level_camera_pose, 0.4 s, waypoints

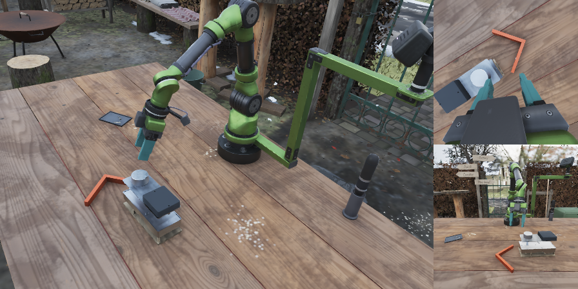R -177 593 816, -32 94 -11, -31 0 95, 59. Camera 756, 4 56 82, 100 -7 0
R456648454468594489469500595059

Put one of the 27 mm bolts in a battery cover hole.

R451648466465594499499500600051
